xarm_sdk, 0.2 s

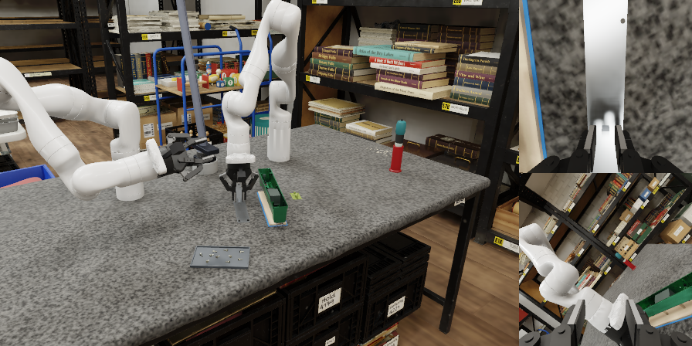R 425 -240 250, 1 100 8, 61 5 -79, 45. L 317 -50 27, -1 0 -100, -47 -88 0, 21. Camera 1412 -773 628, -75 55 -37, 59 81 1
right.set_servo_cartesian([424.9, -239.6, 249.8, -84.5, -37.7, -4.2])
right.set_gripper_position(443)
left.set_servo_cartesian([317.4, -49.8, 26.8, 179.9, 0.6, -27.9])
left.set_gripper_position(205)

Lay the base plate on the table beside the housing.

right.set_servo_cartesian([424.9, -239.6, 249.8, -84.4, -37.7, -4.2])
left.set_servo_cartesian([317.4, -49.9, 27.1, 179.9, 0.7, -27.9])
left.set_gripper_position(218)
